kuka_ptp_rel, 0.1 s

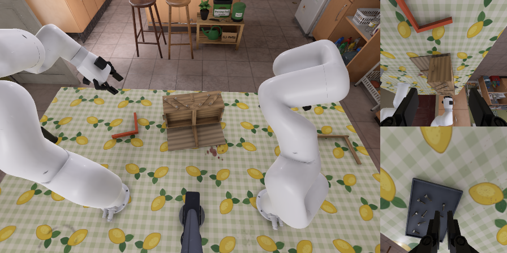R joints 46 37 -65 122 45 50 81, 529 -456 68, 0 0 -100, -80 60 0, 11. L joints 21 -4 -40 120 31 78 61, 479 352 256, 0 -57 -82, 100 0 0, 75. Camera -89 3 796, 55 2 -83, 4 -100 0

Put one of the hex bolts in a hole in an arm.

R: PTP_REL {A1 -0.50, A2 0.51, A3 0.59, A4 0.36, A5 0.90, A6 -0.60, A7 0.25}
